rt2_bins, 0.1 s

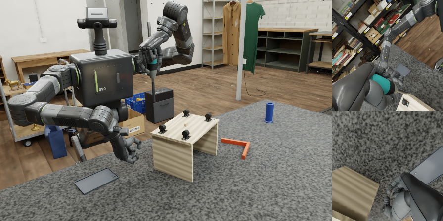R 532 -80 103, -16 90 -40, 12 -39 -91, 1, tips 17 35 106, 18 59 108, 7 44 74, -9 40 66, -21 39 60. L 504 9 408, 3 -1 -100, 18 98 0, 28, tips 15 -20 124, 24 -63 125, 6 -63 125, -11 -43 56, -22 -42 51. Base. Camera 1324 -484 600, -78 52 -35, 57 82 -4

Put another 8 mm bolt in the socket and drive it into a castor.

0 129 128 124 120 108 145 252 128 128 128 128 128 128 128 128 128 128 128 128 128 128 128 128 128 128 128 128 128 222 128 128 128 128 128 128 128 128 128 128 128 128 128 128 128 128 128 128
